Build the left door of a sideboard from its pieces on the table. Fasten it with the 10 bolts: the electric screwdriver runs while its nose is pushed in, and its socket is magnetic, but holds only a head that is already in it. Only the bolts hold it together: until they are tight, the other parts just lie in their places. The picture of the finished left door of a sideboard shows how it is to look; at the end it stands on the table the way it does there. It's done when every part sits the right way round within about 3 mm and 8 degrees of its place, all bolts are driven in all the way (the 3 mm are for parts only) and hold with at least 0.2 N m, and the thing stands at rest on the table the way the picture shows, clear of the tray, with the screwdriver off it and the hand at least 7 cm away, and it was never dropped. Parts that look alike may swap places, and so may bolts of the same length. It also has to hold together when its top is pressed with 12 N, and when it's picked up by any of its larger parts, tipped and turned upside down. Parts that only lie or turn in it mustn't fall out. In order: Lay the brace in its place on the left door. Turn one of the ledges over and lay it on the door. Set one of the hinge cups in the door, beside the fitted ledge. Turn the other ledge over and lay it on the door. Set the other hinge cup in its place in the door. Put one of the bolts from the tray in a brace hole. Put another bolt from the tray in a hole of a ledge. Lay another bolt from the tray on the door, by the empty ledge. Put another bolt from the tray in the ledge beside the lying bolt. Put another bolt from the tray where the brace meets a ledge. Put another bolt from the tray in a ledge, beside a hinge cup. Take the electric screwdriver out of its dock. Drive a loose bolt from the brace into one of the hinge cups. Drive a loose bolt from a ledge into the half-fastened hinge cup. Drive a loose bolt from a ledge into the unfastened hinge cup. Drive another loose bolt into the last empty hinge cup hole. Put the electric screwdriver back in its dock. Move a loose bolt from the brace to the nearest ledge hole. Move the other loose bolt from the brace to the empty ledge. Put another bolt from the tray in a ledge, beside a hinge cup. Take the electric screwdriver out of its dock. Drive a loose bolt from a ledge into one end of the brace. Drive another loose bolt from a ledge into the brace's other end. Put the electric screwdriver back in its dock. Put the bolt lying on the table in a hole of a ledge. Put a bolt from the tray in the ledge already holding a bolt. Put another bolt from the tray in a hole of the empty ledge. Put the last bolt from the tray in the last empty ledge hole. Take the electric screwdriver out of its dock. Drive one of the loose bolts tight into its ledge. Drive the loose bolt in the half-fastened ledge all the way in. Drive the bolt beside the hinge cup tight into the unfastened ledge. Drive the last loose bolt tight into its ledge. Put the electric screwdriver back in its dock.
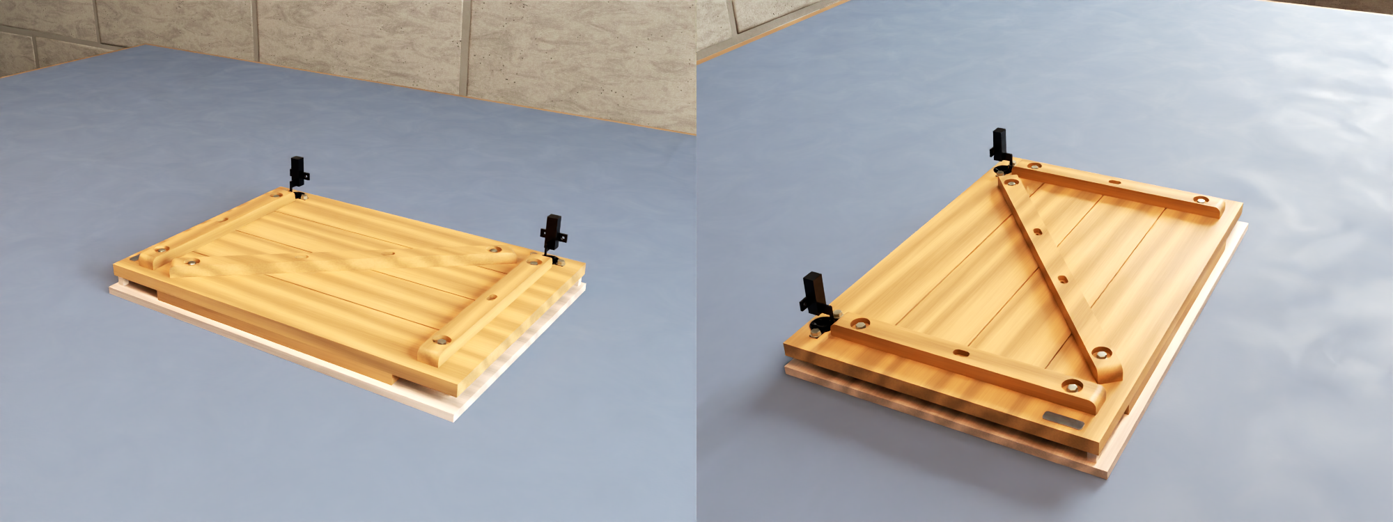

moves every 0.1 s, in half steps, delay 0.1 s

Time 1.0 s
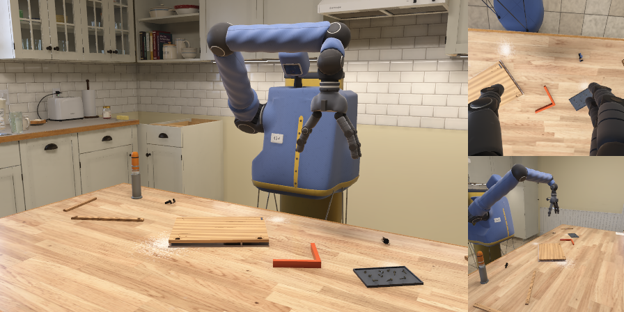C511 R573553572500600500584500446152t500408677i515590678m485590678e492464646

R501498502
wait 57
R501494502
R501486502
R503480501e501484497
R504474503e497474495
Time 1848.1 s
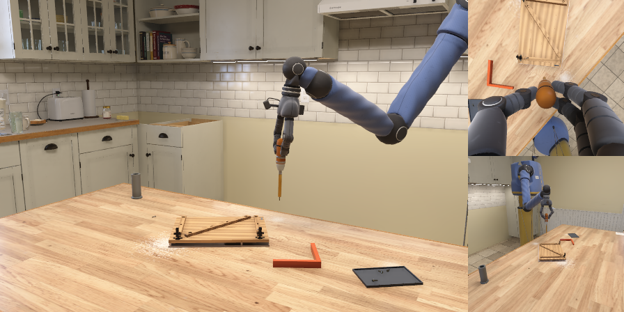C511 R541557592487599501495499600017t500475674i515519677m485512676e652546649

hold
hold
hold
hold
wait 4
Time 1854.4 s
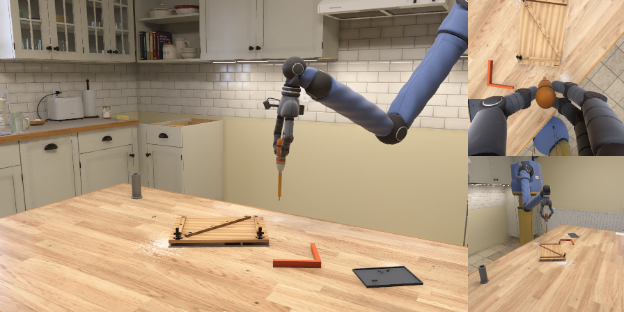C511 R541557592487599501495499600017t500475675i515518677m485512676e652546649

hold
hold
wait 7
R502494499
R501492497500498500500
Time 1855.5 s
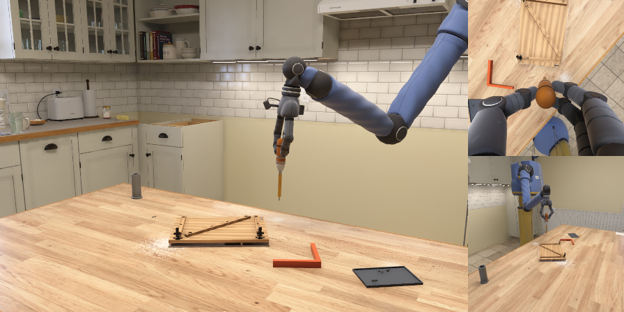C511 R541557592487599501495499600017t500475675i515518677m485512676e652546649

R499492494500494500500
R495492489502492499500
R491492487501490497500
R489492483501488497500
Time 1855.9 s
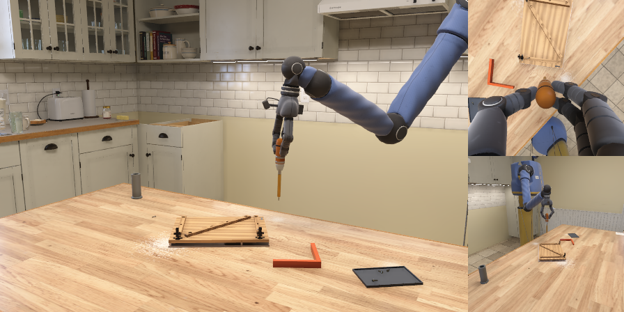C511 R540557591488599501491498600017t500475675i515518677m485512676e651545648

R490492480501486497500
R485490476501484497500e486484460
R482488473501482497500
R480486470503478496500
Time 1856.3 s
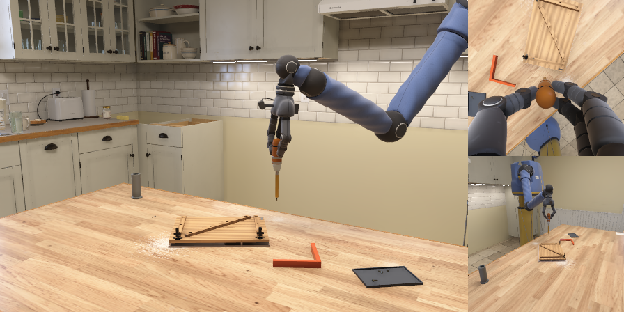C511 R536556586491600501481498598017t500475675i515518677m485512676e648543641

R479486468504476498500e479472455
R477486464504474498500
R477486460503472496500
R476486458503470496500
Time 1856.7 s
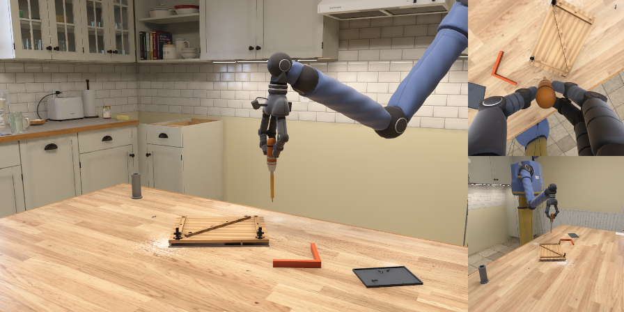C511 R531555579494600502463496593017t500475675i515518677m485512676e644537632

R476484454504466495500e469456448
R475482452505464497500
R474482450505462497500
R474482450505462497500
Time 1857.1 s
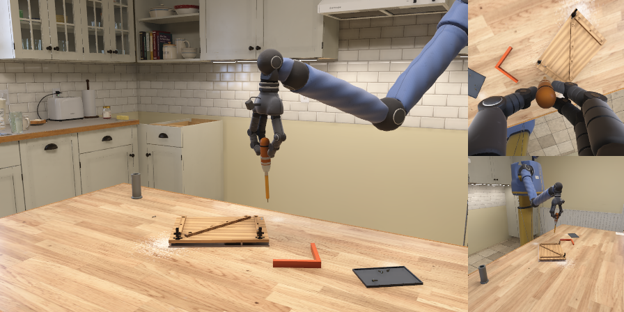C511 R525553569497600505440494580017t500475675i515518677m485512676e638529622

R475482448507460496500e463440454
R474482446508458498500
R476484445506456499500
R477484447506454499500
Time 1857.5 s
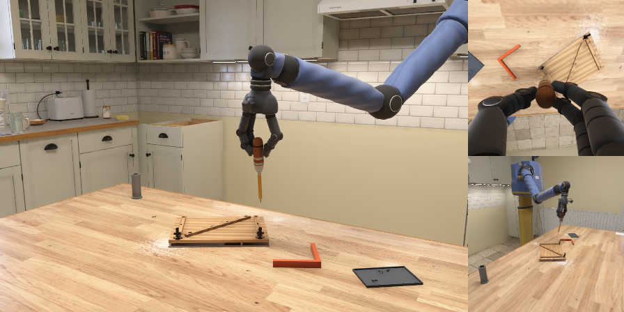C511 R519551557498599511419492558017t500475675i515518677m485512676e630517613

R480484447509452500500e460424466
R481486449510452502500
R483488450508450503500e459420474
R484490452508448503500
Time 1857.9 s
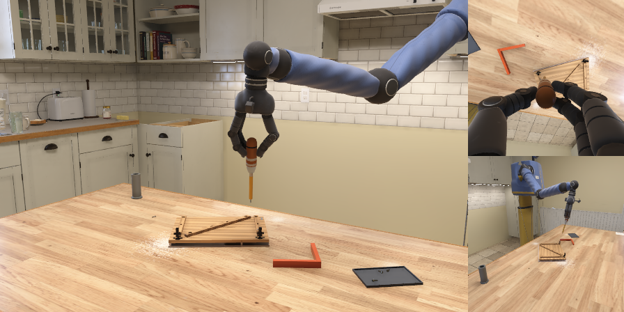C511 R514549547495599516405490528017t500475675i515518677m485512676e623503606

R487490453509446504500e463420481
R488492459510446506500
R492494466510446506500e473436491
R493496474508448507500e476446497
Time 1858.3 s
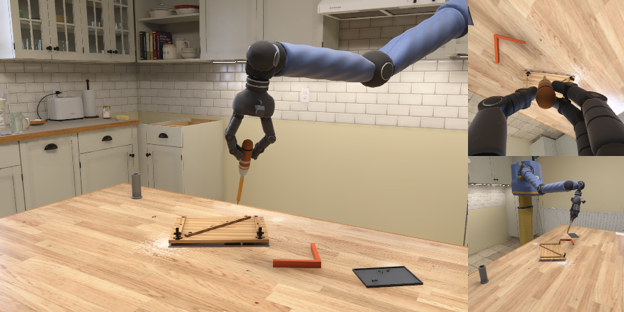C511 R509548536485597521402487488017t500475675i515518677m485512676e617489602

R496496484505452506500e478462505
R498500492505456506500e481476512
R501500497506458508500e483484520
R502498504505462509500e482488527
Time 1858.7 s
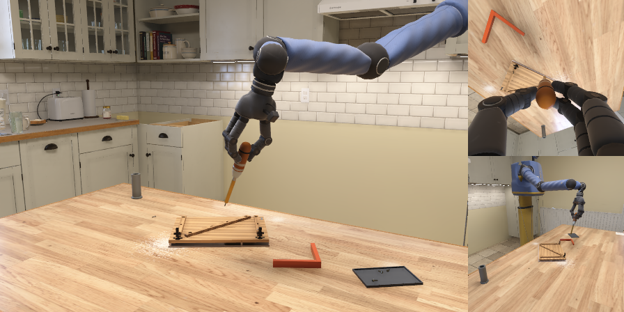C511 R506549530470594519417485447017t500475675i515518677m485512676e613484603

R505500509504468507500
R505500513503472505500e485498532
R506500512502478504500
R506496515502482504500e488494529
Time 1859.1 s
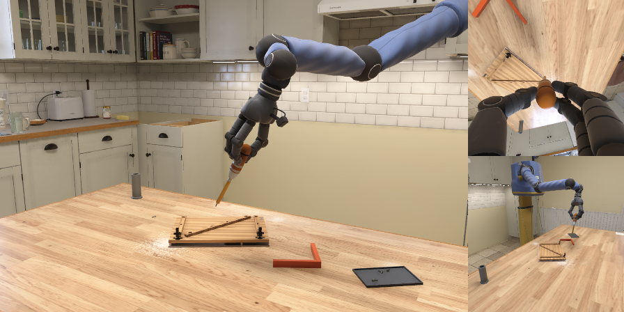C511 R505550531460591514434482427017t500475675i515518677m485512676e610486612

R508498512502486504500
R505494511499490503500
R506494508500492500500e492492511
R505494506m500493497
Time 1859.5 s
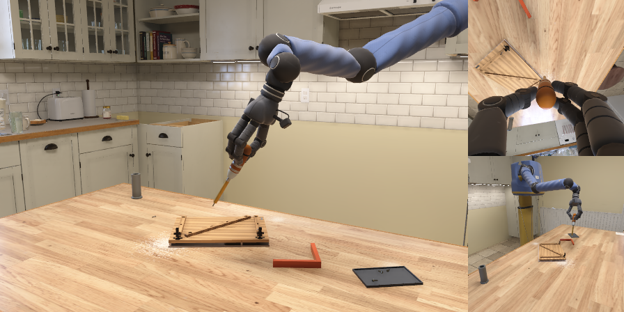C511 R505551534456589510444481419017t500475675i515518677m485512676e609488619

R506494504501498502500
hold
hold
hold
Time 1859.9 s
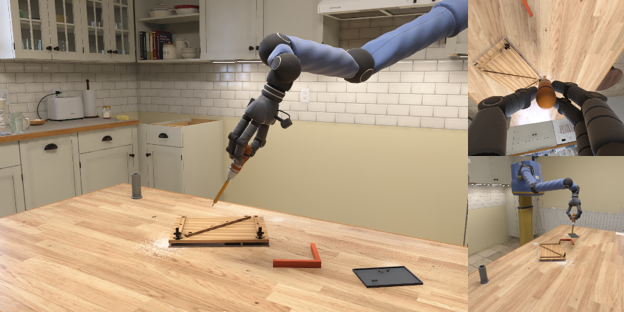C511 R505551534455589510446482418017t500475675i515518677m485512676e608487620

hold
hold
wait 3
R504492498499498498500
R500488496497494499500e489478501
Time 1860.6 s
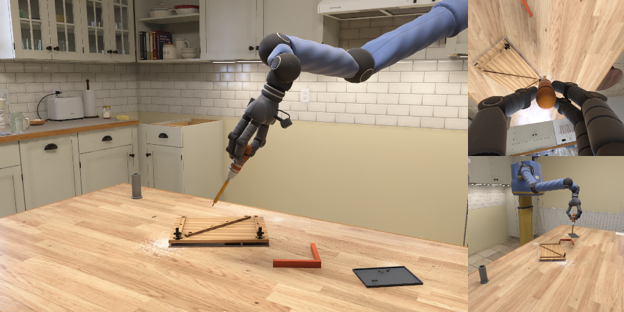C511 R505551534456589509446482418017t500475675i515518677m485512676e608487620

R496484493496490500500
R494482492496486500500e482468509
R495480489495482498500e479458511
R492478493494478496500e478456514
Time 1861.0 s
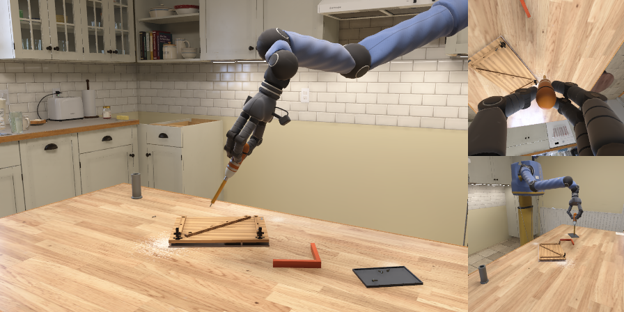C511 R503549532456590503453480414017t500475675i515518677m485512676e606483622

R493478495493476495500e477456516
R492480502493476495500e477452521
R493482508495476494500e479452520
R495486516494476492500e480454522
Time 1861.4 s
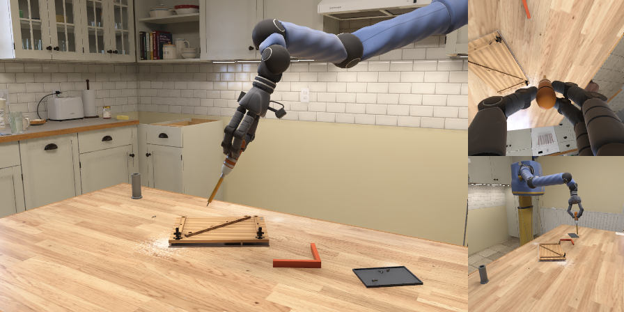C511 R501546531458591493466478409017t500475675i515518677m485512676e600474628

R498490521494478492500e481458521
R499490525495480491500e484460517
R502490526495482491500e488464511
R502492526495486491500e491470509
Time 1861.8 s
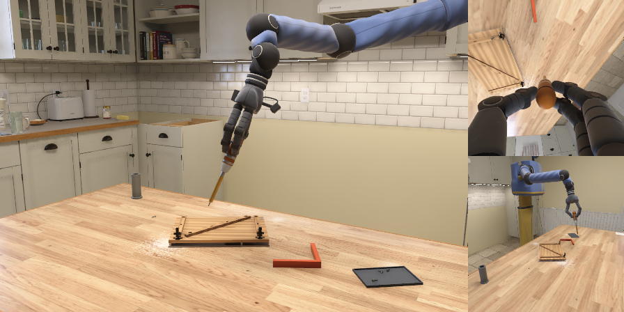C511 R499545535467593483482476405017t500475675i515518677m485512676e596465635

R503494523496490493500
R503496519499492494500e495486496
R505494509
hold
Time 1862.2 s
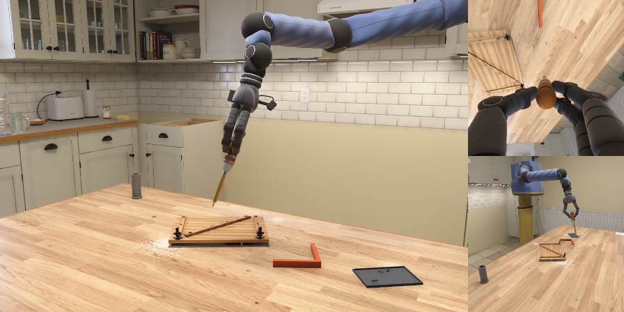C511 R499546539472594479488475404017t500475675i515518677m485512676e594461640

R505492502
hold
hold
hold
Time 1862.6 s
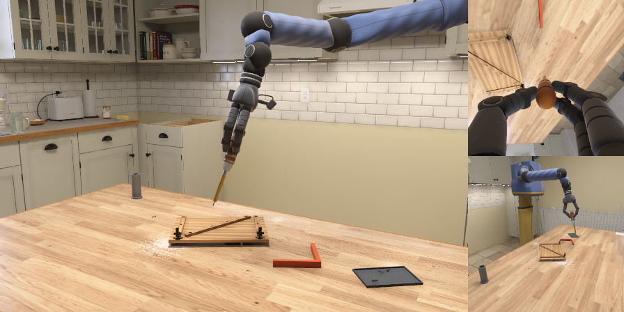C511 R499545539473594479487475404017t500475675i515518677m485512676e594460640

hold
hold
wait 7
Ri500478491
hold
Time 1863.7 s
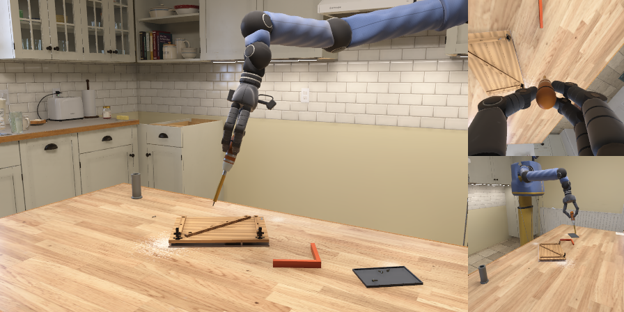C511 R499545539473594479487475404017t500475675i515518677m485512676e594460640

hold
hold
hold
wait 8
Ri500478490
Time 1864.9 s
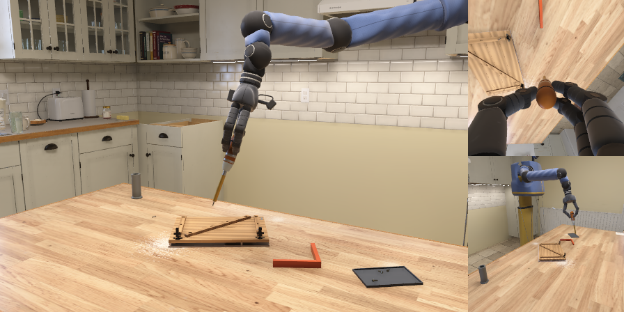C511 R499545539473594479487475404017t500475675i515519677m485512676e594460640

hold
hold
hold
hold
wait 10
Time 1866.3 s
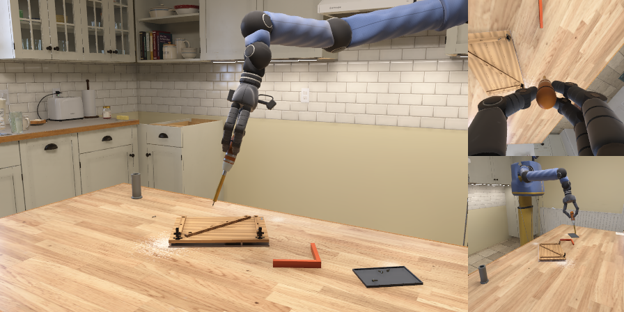C511 R499545539473594479487475404017t500475675i515519677m485512676e594460640

hold
hold
hold
hold
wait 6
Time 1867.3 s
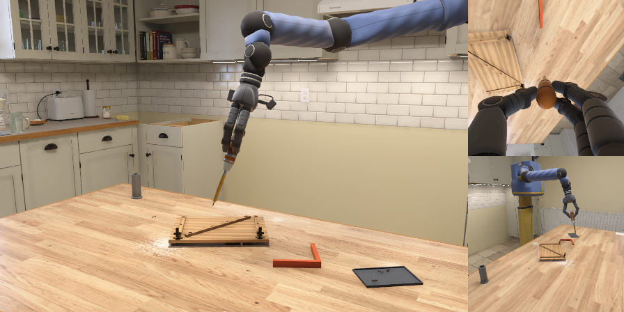C511 R499545539473594479487475404017t500475675i515519677m485512676e594460640

hold
hold
hold
hold
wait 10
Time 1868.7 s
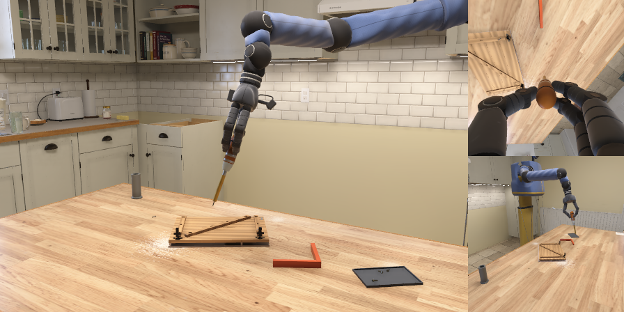C511 R499545539473594479487475404017t500475675i515519677m485512676e594460640

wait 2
R504494503
R507498514
R512504528499498498500
R515510551497498495500
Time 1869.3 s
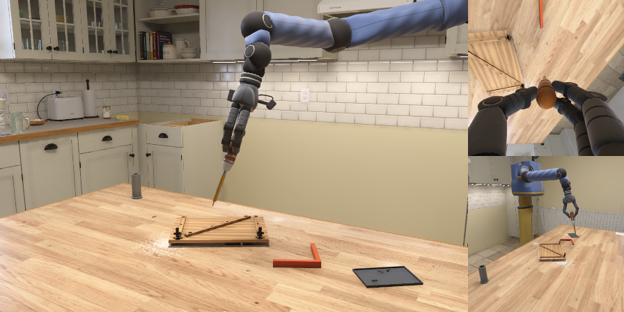C511 R499546540473594479487475404017t500475675i515519677m485512676e593461642

R516514570496498493500
R514516585498498492500
R516518584497496490500
R518520583497496490500
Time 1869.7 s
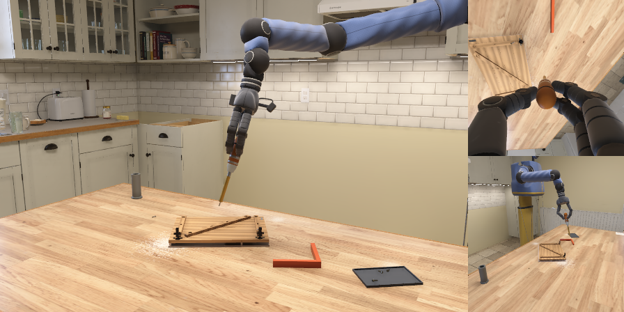C511 R502550554477595478488474404017t500475675i515519677m485512676e593463656

R519522585497498490500
R522522587497498490500
R523518589497498490500
R522518590497496490500
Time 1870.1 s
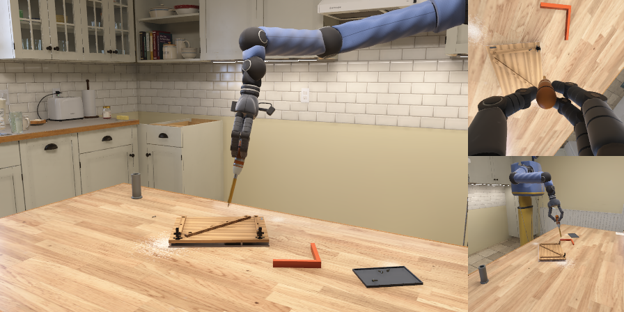C511 R505555570483595475488473404017t500475675i515519677m485512676e593464674

R519520594497496490500
R517522595497498490500
R517522590497498490500
R516524588497496490500e508490541
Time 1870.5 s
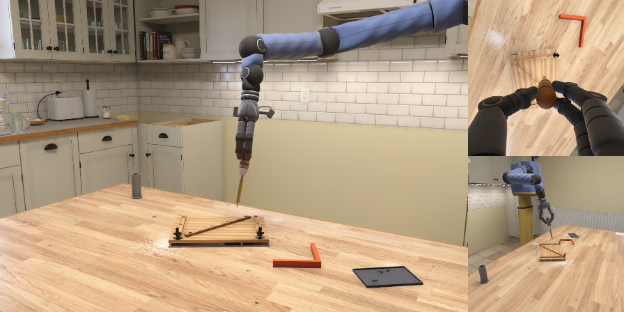C511 R510561592491596473488472405017t500475675i515519677m485512676e596463690

R514524585498496492500
R512520571498498492500
R509516552498498492500
R507514535
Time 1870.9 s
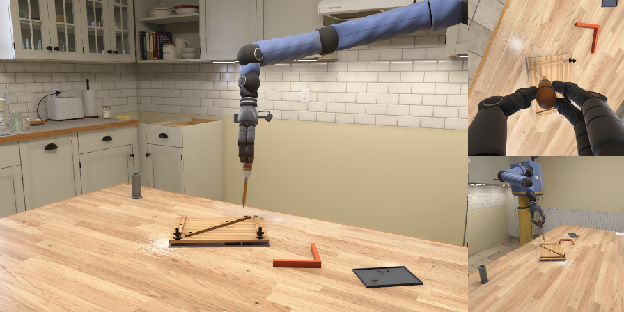C511 R512567610498596471488471405017t500475675i515519677m485512676e598460701

R507512528
R507514519
R505516509
R504510503
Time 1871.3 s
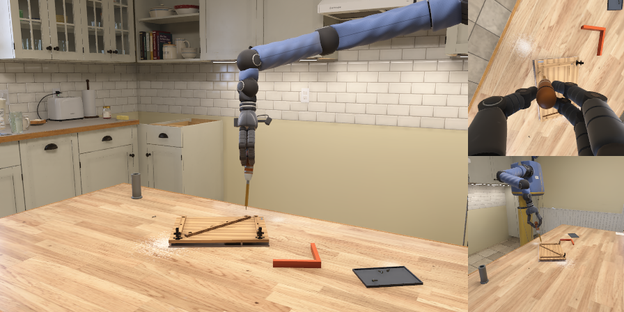C511 R513571616500596471488471405017t500475675i515519677m485512676e599460704

hold
hold
hold
hold
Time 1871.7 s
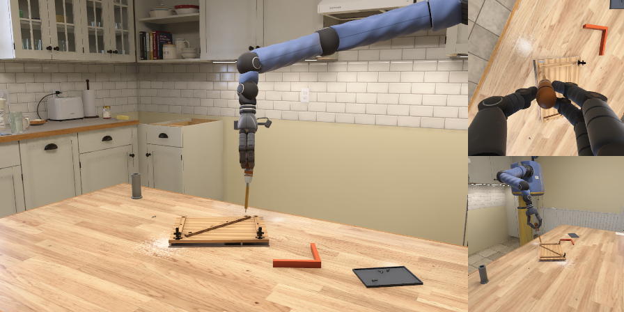C511 R513573616500596471488471405017t500475675i515519677m485512676e599461704

hold
hold
hold
hold
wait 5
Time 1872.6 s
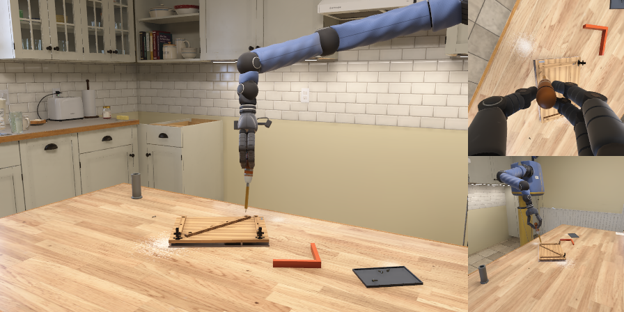C511 R513573616500596471488471405017t500475675i515519677m485512676e599461704

hold
hold
hold
hold
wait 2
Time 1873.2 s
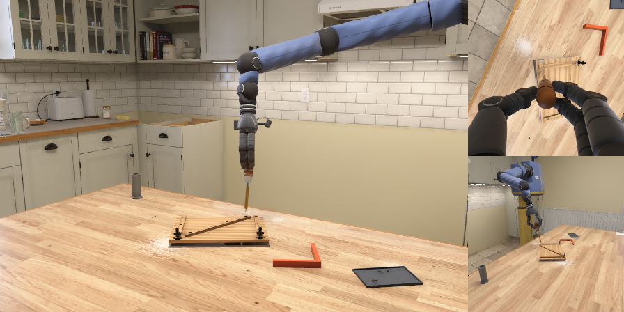C511 R513573616500596471488471405017t500475675i515519677m485512676e599461704

hold
hold
hold
hold
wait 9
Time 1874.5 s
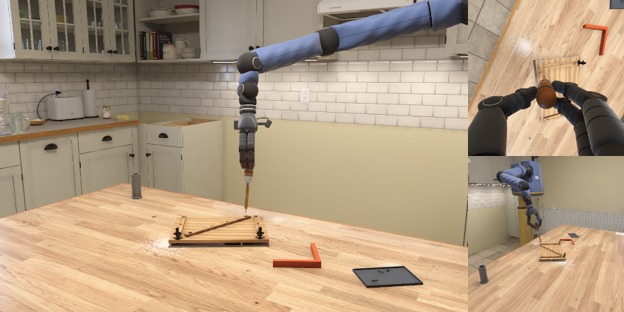C511 R513573616500596471488471405017t500475675i515519677m485512676e599461704

hold
hold
hold
hold
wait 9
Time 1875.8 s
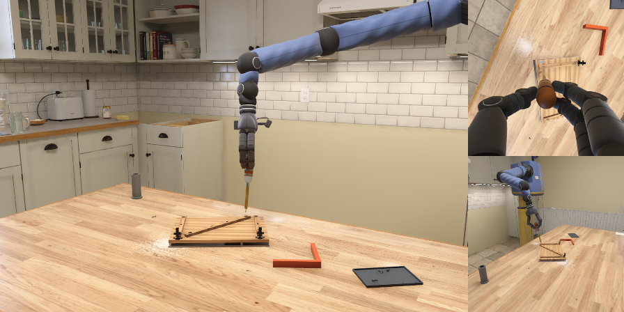C511 R513573616500596471488471405017t500475675i515519677m485512676e599461704

hold
hold
hold
hold
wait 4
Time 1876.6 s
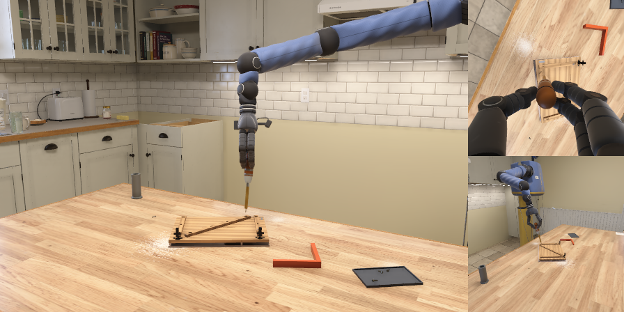C511 R513573616500596471488471405017t500475675i515519677m485512676e599461704

hold
hold
hold
hold
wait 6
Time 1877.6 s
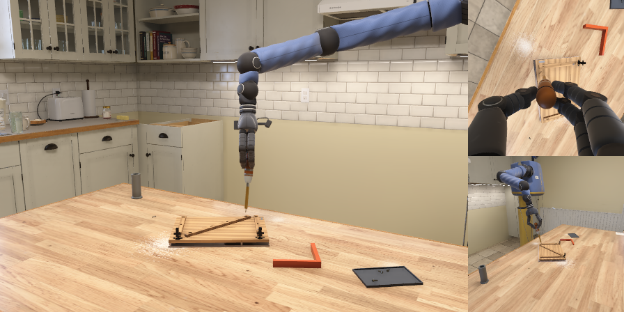C511 R513573616500596471488471405017t500475675i515519677m485512676e599461704

hold
hold
hold
hold
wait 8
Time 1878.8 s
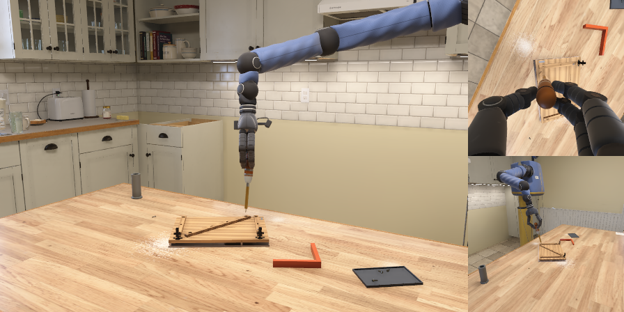C511 R513573616500596471488471405017t500475675i515519677m485512676e599461704

hold
hold
hold
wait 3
R503498501
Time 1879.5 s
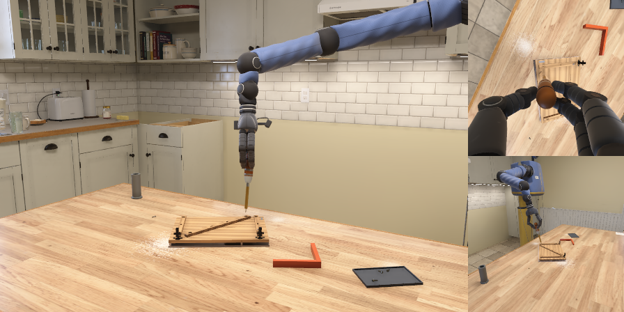C511 R513573616500596471488471405017t500475675i515519677m485512676e599461704

R503502501
R504506500
R505506502
R505506502
